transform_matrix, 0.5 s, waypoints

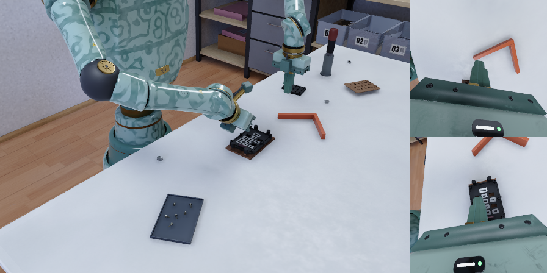R 457 44 830, -4 71 -70, 100 5 -1, 0. L 459 275 867, 0 0 -100, 100 3 0, 0. Base. Camera 1016 -773 1446, -55 62 -55, 75 66 0
right matrix: -0.031 0.999 -0.042 0.457 0.699 0.051 0.713 0.044 0.714 -0.007 -0.700 0.830; gripper: 0.000
left matrix: -0.030 1.000 0.001 0.459 1.000 0.030 -0.002 0.275 -0.002 0.001 -1.000 0.867; gripper: 0.000
base: 0.000 0.000 0.000

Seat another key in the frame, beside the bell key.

right matrix: -0.015 0.999 -0.046 0.450 0.300 0.049 0.953 0.038 0.954 0.000 -0.301 0.815
left matrix: -0.030 1.000 0.001 0.455 1.000 0.030 -0.002 0.235 -0.002 0.001 -1.000 0.858
